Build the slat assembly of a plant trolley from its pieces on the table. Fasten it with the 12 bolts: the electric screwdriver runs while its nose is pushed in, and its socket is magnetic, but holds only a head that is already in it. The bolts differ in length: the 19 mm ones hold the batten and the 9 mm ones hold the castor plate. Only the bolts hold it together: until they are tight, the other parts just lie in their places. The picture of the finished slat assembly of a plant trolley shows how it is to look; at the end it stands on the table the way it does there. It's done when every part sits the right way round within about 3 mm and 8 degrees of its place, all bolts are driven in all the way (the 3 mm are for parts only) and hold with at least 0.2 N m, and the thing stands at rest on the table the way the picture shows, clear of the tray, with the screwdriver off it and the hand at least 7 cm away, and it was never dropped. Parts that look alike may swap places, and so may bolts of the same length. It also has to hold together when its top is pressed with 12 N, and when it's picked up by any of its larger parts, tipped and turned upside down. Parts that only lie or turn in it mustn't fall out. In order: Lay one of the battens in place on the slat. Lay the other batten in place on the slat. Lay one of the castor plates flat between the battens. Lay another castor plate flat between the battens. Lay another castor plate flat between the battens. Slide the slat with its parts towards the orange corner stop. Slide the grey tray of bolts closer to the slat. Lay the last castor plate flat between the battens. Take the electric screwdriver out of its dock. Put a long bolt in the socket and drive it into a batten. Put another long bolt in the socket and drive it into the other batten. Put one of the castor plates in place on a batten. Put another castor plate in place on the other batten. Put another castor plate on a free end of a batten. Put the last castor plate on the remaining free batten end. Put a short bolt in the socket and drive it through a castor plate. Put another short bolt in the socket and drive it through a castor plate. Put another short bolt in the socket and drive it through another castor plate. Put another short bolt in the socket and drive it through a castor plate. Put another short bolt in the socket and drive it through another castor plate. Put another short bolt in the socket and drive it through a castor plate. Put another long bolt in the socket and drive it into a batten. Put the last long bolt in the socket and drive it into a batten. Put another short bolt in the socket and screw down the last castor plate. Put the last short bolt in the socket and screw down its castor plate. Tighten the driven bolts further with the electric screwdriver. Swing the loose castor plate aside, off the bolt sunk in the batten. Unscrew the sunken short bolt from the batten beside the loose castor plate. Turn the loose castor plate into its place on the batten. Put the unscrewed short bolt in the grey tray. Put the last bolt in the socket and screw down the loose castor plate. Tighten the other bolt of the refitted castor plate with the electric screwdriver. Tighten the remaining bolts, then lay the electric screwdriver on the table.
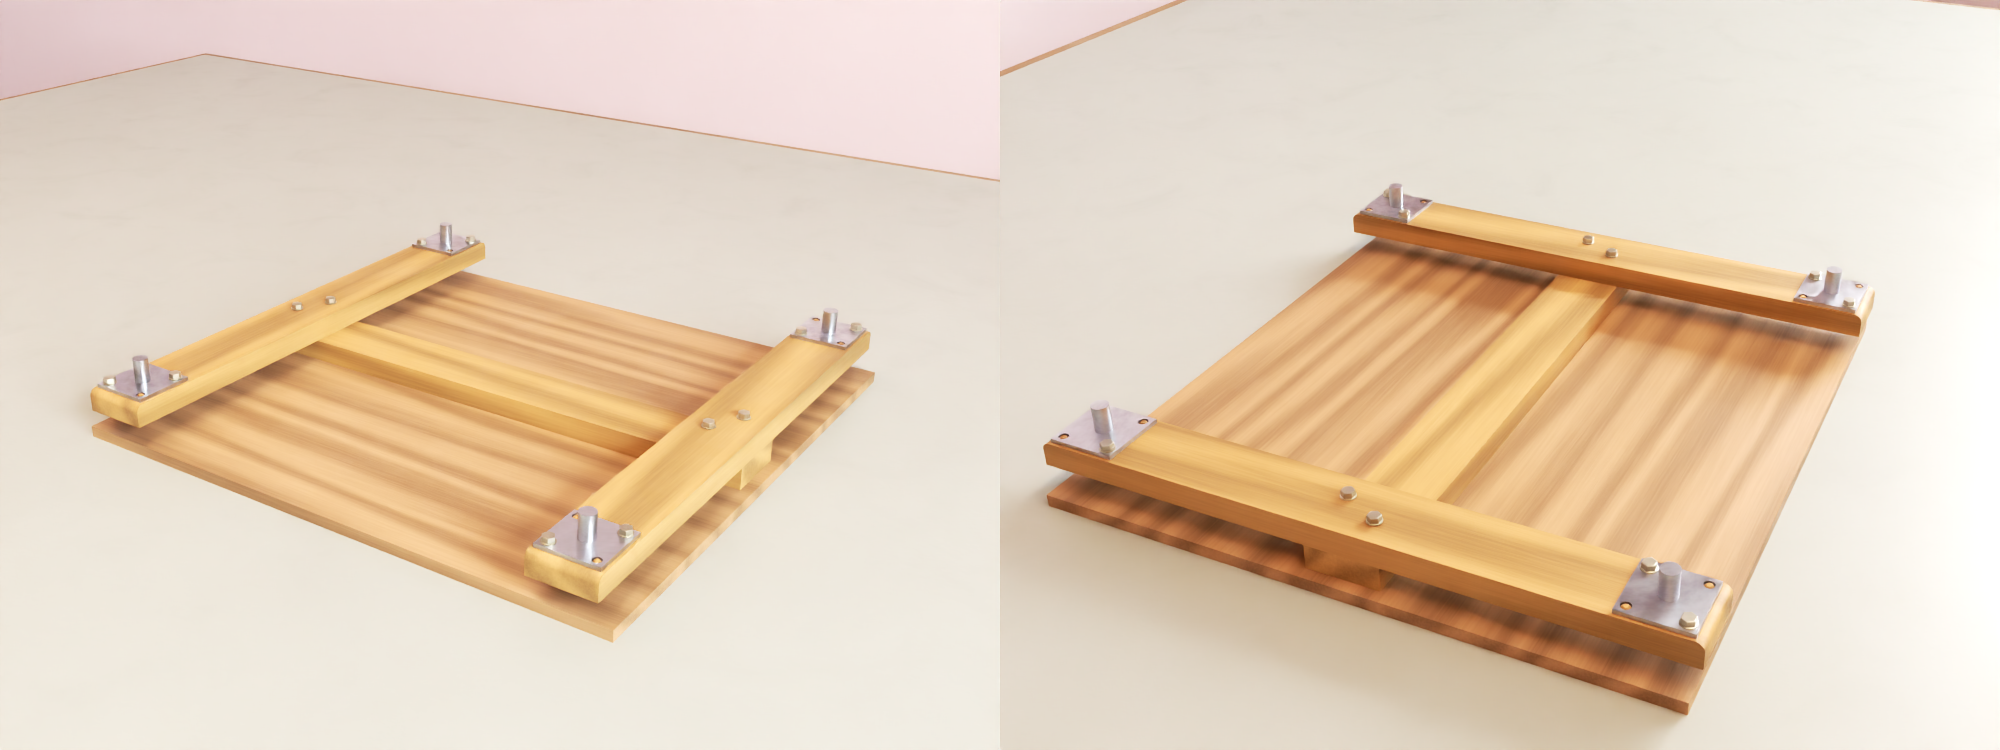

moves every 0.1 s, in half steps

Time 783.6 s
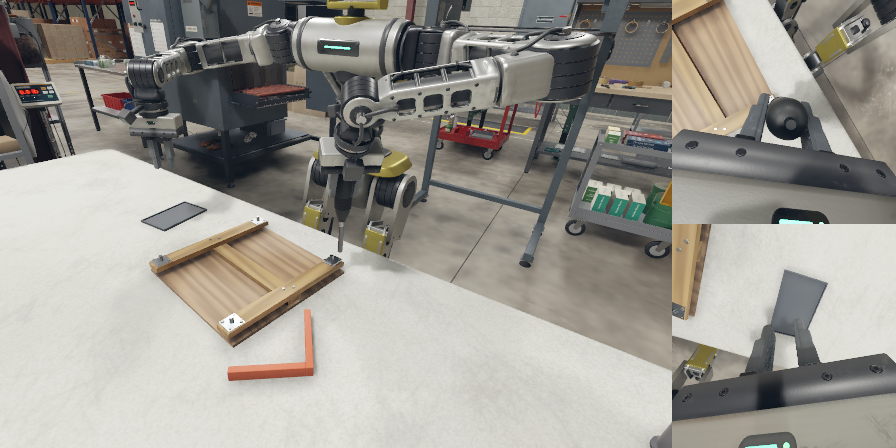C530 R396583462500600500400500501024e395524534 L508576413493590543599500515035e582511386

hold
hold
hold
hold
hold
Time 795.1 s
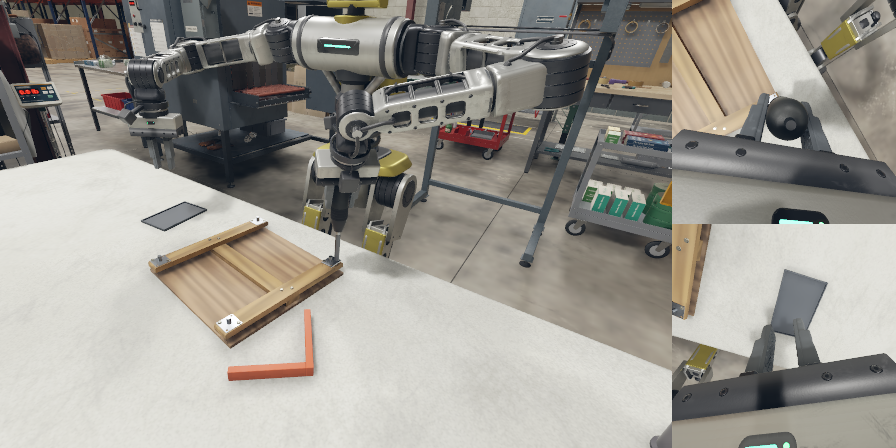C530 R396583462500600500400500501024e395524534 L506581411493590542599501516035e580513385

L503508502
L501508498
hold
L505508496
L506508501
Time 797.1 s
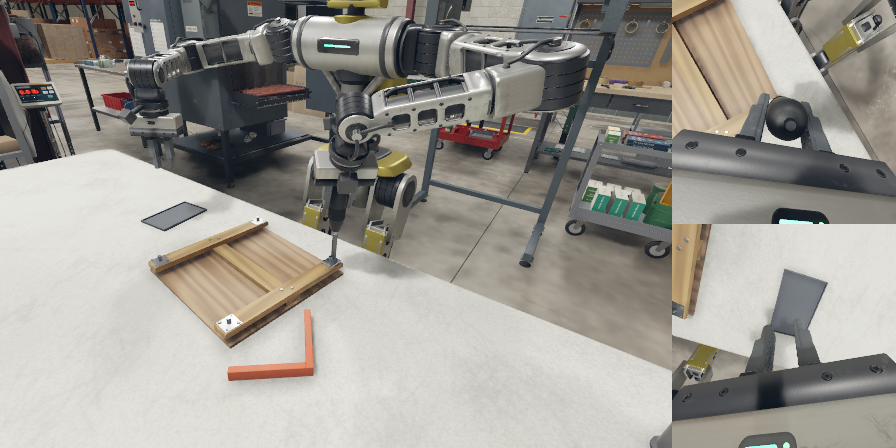C530 R396583462500600500400500501024e395524534 L505581412491589544599502516035e580514385

hold
hold
hold
hold
hold
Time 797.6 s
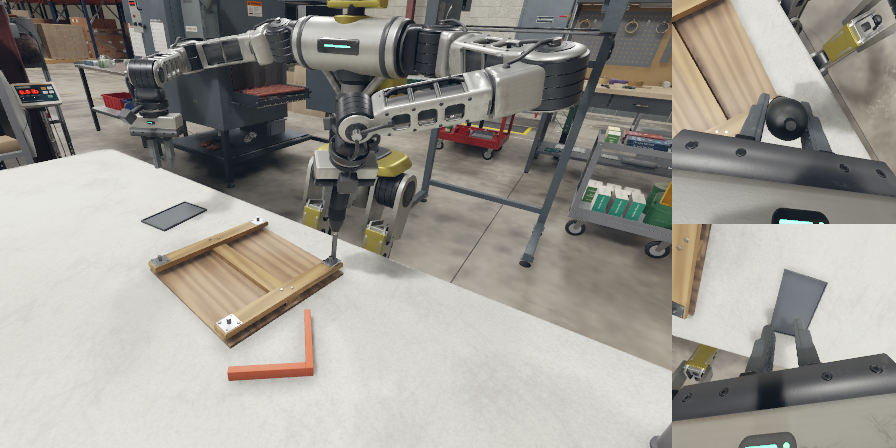C530 R396583462500600500400500501024e395524534 L505581412491589544599502516035e580514385

hold
hold
hold
L511522497
L512516496
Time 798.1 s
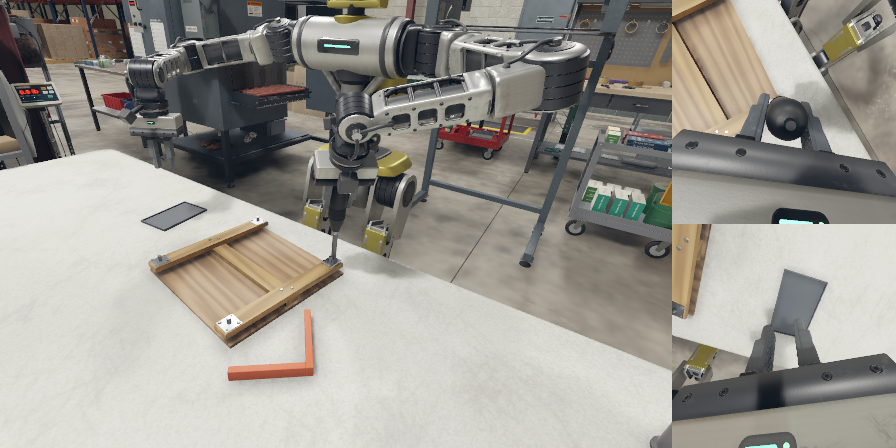C530 R396583462500600500400500501024e395524534 L505581412491590544599502516035e580514385

L515510495498500496500
L521506489502500504500
L528506485509500512500
L534508479516500519500
L536510475519500526500
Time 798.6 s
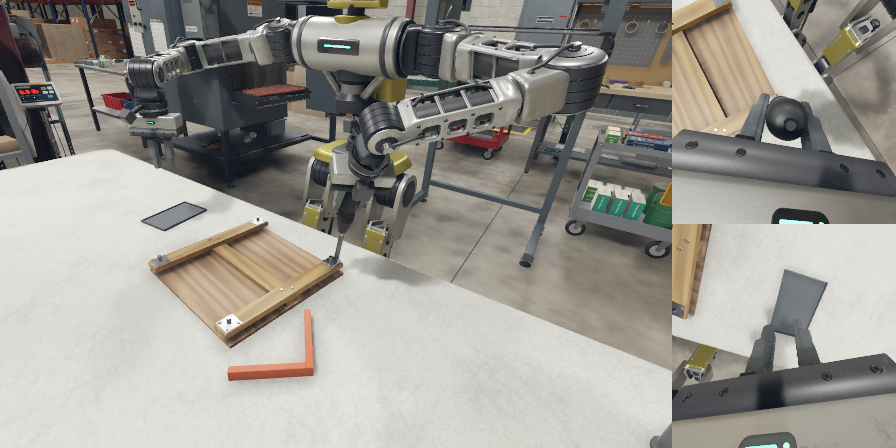C530 R396582462500600500400500501024e395524534 L511581408480583552598513516035e589515389

L537514474521500527500
L535516474516498524500
L523514481508498517500
L515508488502500508500
L507500493
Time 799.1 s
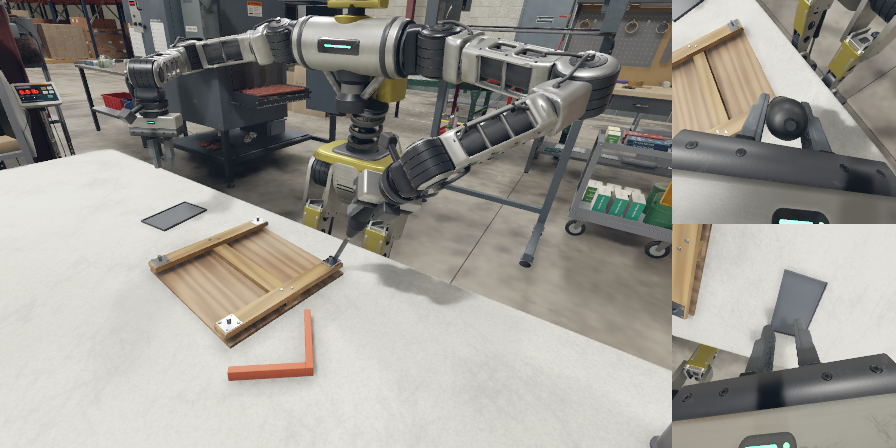C530 R396582462500600500400500501024e395523534 L517582404466570563594528519035e598518394

L502492497
L501478498
L499466502497500498500
L495464504498500496500
L490470508494500491500
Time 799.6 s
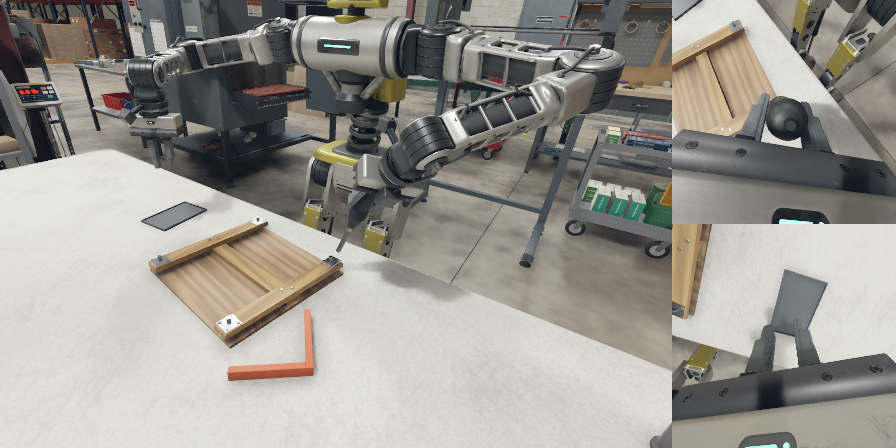C530 R396582462500600500400500501024e395523534 L516575404468574560595525519035e599516395

L483482513489500484500
L475494518487500480500e467486477
L470504522484500476500
L470508522482500475500
L474508519482500475500
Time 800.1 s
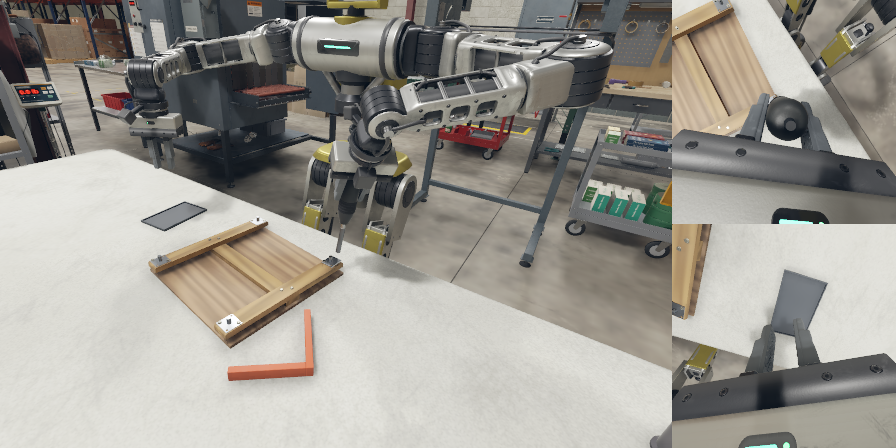C530 R396583462500600500400500501024e395524534 L509575409485587548598508516035e589513389

L480508513487500480500
L485504509491500488500
L491502506494500494500
L498500503497500498500
hold
